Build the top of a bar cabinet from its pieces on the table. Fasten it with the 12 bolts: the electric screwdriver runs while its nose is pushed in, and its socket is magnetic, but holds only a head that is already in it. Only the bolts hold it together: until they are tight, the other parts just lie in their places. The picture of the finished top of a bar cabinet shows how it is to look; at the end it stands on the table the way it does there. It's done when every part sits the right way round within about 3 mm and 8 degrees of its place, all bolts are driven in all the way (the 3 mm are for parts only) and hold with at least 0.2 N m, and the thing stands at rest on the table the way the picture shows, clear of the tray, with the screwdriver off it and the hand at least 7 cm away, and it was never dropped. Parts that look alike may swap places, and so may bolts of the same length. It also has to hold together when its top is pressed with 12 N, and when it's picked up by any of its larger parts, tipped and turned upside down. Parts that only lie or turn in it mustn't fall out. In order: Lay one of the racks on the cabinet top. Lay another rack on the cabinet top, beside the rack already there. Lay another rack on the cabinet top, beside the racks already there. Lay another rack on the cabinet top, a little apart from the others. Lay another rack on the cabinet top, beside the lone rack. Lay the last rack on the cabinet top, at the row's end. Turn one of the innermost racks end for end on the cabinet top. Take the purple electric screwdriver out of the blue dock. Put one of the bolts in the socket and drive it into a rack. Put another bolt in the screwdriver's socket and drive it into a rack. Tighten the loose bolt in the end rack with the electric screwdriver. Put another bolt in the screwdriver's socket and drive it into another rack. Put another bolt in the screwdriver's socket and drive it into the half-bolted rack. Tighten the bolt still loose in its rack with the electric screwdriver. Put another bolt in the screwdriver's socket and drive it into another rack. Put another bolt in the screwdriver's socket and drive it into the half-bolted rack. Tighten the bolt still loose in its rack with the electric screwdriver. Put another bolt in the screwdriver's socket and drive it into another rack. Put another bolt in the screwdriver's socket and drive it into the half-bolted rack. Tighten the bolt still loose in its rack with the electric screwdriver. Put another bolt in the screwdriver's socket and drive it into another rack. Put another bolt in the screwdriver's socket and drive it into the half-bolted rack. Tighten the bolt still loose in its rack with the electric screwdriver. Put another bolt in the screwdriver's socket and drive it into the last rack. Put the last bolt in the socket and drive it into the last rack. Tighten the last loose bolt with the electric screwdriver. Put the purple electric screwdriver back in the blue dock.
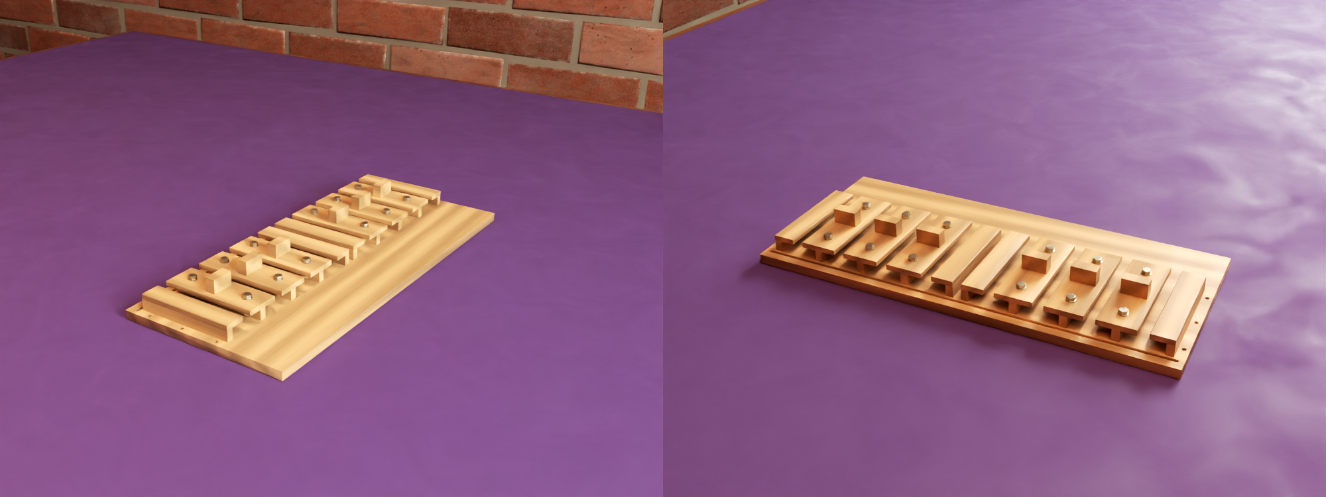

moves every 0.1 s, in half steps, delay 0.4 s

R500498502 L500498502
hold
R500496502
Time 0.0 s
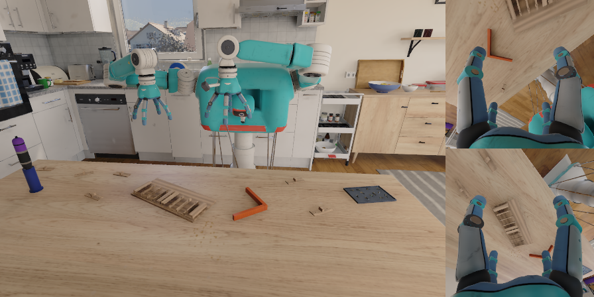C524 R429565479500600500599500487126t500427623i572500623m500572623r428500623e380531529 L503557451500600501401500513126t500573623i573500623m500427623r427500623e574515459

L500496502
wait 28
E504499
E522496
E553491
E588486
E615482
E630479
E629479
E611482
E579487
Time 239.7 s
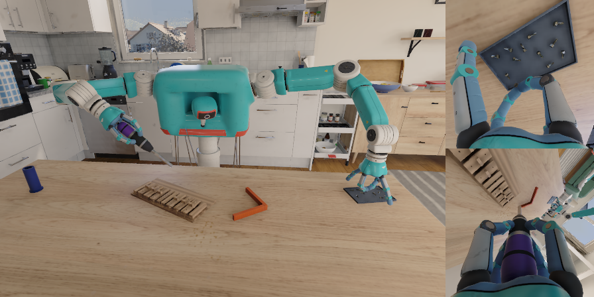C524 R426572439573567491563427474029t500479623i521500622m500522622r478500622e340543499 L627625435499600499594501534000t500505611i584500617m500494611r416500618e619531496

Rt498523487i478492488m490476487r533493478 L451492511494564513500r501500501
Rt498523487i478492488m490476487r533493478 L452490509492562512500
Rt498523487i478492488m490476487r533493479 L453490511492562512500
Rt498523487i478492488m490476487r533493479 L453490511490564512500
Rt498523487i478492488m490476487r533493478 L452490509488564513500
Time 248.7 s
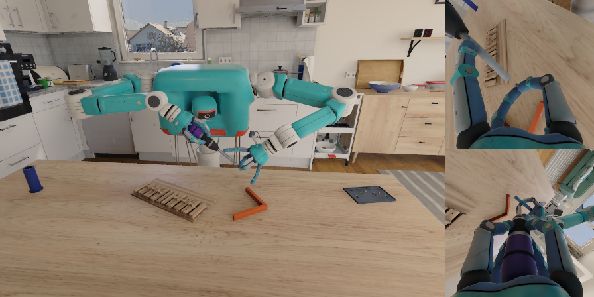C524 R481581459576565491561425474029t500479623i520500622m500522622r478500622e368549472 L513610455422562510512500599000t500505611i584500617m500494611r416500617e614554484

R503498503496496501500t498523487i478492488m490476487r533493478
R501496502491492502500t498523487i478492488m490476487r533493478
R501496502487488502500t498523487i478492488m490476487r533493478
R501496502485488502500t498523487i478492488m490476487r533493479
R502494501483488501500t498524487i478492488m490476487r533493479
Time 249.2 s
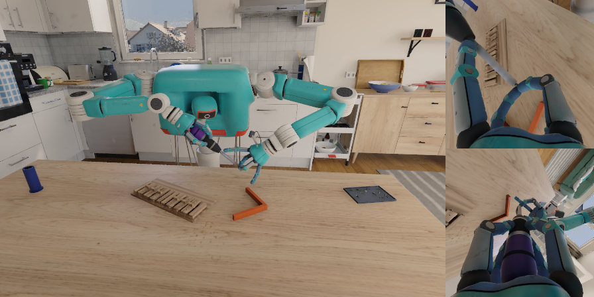C524 R482583459576565492561425475029t500479623i520500622m500522622r478500622e370551471 L513610455422562510512500599000t500505611i584500617m500494611r416500617e614554484

R500494500483486501500t498523487i478492488m490476487r533493479
R500496500485486502500t498523487i478492488m490476487r533493478
R498498499485488502500t498523488i478492488m490476487r533493478
R498498501485488502500t498523487i478492488m490476487r533493478
Rt498523487i478492488m490476487r534493478
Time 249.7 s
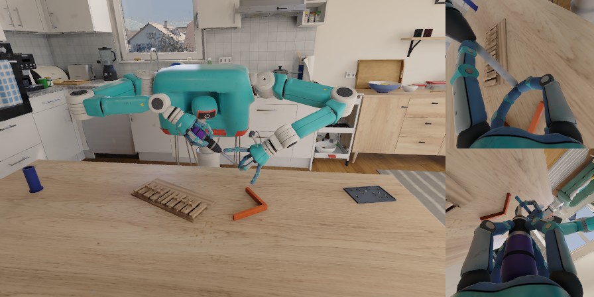C524 R483583459576565491564424492029t500479623i520500622m500522622r478500622e370550470 L513610455422562510512500599000t500505611i584500617m500494611r416500617e614554484

R499496502504504499500t498523487i478492488m490475487r534493478
R501496502520518495500t498523487i478492488m490476487r533493478
R501494502535530494500t498523487i478492488m490475487r533493478e500510500
R501494502543538494500t498523488i478492488m490475487r533493478
R501494502547540495500t498523488i478492488m490475487r533493478
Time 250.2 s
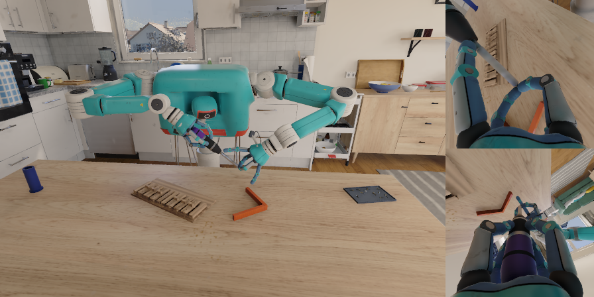C524 R483584459575565491566425505029t500479623i521500622m500522622r478500622e370548470 L513610455422562510512500599000t500505611i584500617m500494611r416500617e614554484

R501494502548540493500t498523487i478492488m490475486r533493478
R501494502546540493500t498523487i478492488m490475487r533493479
R502494501528524496500t498523487i478492488m490475486r533493479
R504492501502502501500t498523487i478492488m490475486r533493479
R504492501478482504500t498523487i478492488m490475486r533493479 Lm500503498
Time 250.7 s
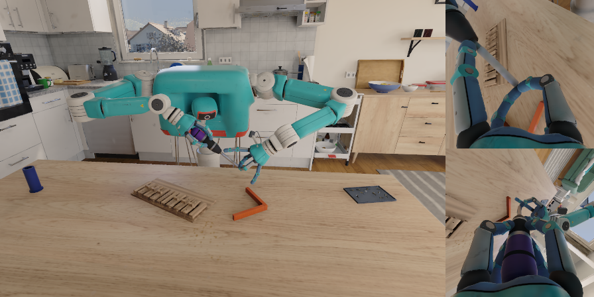C524 R483584459576565492557429459029t500479623i520500622m500522622r478500622e371552470 L513610455422562510512499599000t500505611i584500617m500494611r416500617e614555484

R503492503462466508500t498523487i478492488m490475486r533493479
R502492501454460507500t498523487i478492488m490475486r533493479
R502492501452458507500t498523487i478492488m490475486r533493479
R502494501452456509500t498523487i478492488m490475486r533493478
R504492501452456509500t498523487i478492488m490475486r533493478
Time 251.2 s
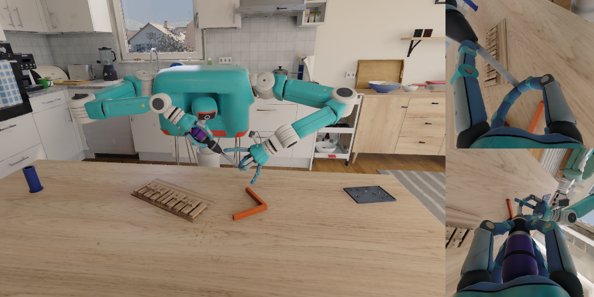C524 R484583459575566492555432452029t500479623i520500622m500522622r478500622e371553470 L513610455422562510512500599000t500505611i584500617m500494610r416500617e614555484

R503492503465468506500t498523487i478492488m490475486r534493477e507474496
R501492502487488502500t498523487i478492488m490475486r534493478
R498492501508508500500t498523487i478492488m490475486r533493478
R498492501526524497500t498523487i478492488m490475486r533493478
R495492503531530494500t498523487i478492488m490475486r533493478 L502496501
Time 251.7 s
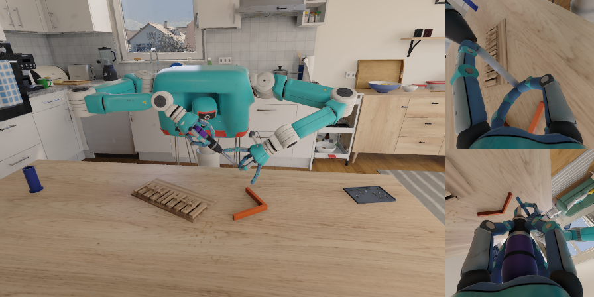C524 R484583459573568492569428508029t500479623i520500622m500522622r478500622e373547468 L513610455422562510512500599000t500505611i584500617m500494611r416500617e614555484

R491492503529528492500t498523487i478492488m490475486r533494478
R485492502523522492500t498523487i478492488m490475486r533493478
R480492503515516490500t498524487i478492488m490475486r533494478 Lm500504498
R483490501509508492500t498524486i478492488m490475486r534494478
R488486499t498523487i478492488m490475486r533494478 L499498502
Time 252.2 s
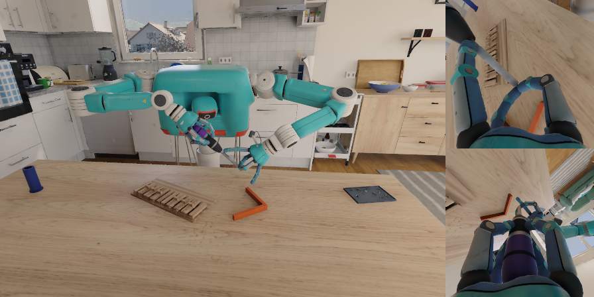C524 R484582459573568492567427488029t500479623i520500622m500522622r478500622e373546468 L513610455422562510513500599000t500505611i584500617m500494611r416500617e614555484

Rt498522487i478493488m490474486r534494478 L499498502t500498499
R498492499t498523487i478493488m490474486r533494478
Rt498523487i478493488m490474486r533494478
Rt498523487i478493488m490474486r533494478 Lm500503498
Rt498523487i478493488m490474486r534494478
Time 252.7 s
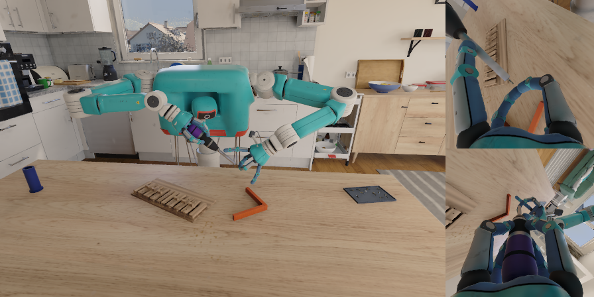C524 R480580458576565492561425474029t500480623i520500622m500522622r478500622e368548472 L513610455422562510512500599000t500504610i584500617m500496610r416500617e614555484

Rt498523487i478493488m490474486r534494478
Rt498523487i478493488m490474486r533494478
Rt498523487i478493488m490474485r533494478
Rt498523487i478493488m490474485r533494478
Rt498523487i478493488m490474485r534494478
Rt498523487i478493488m490474485r534494478
Rt498523487i478493488m490474485r533494478
Rt498523487i478493488m490474485r533494478
Rt498523487i478493488m490474485r533494478
R497496503t498523487i478493488m490474485r534494478 L502494501i501500500r499500500
R489498503t498523487i478493488m490474485r534494478 L506490502t500502499i505500497m500499499r495500497
R476500503499502502500t498523487i478493488m490474485r533494478 L515486500t500507500i509500493m500494500r492500495
R460496503500502506500t498522487i478493488m490474485r533494478 L523480499t500509501i508500493m500491501r490500493
R444490498502500515500t498522487i478493488m490474485r533494478 L537478496506494495500t500505501i508500493m500494501r491500493
R433482493503500524500t498523487i478493488m490474485r534494478 L551484496515486490500m500497501
R428480489504500528500t498522487i478493488m490474485r534494478 L566494496525476485500i502500498
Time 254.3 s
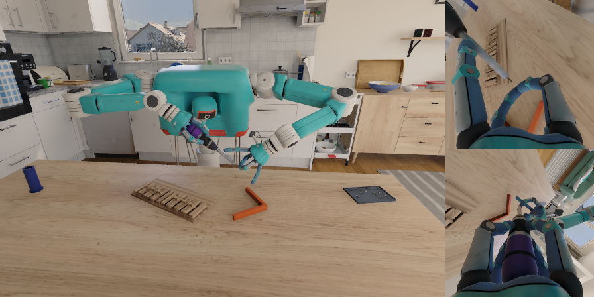C524 R479581458576565492561425474029t500480623i520500622m500522622r478500622e367548472 L513609455422562510512500599000t500504611i586500617m500495610r415500617e614554485

R428480489504500530500t498522488i478493488m490474485r533494478 L576502495535466479500i501500499
R431482488504500530500t498522488i478493488m490474485r533494478 L582506497538460476500r498500498
R433484488504500530500t498523487i478493488m490474485r534494478 L582508497539458474500i501500500
R433486488506500531500t498523487i478493488m490474485r534494478e492458512 L584510498539456474500
R435490487506500531500t498522487i478493488m490473485r534494478 L582508497536454475500
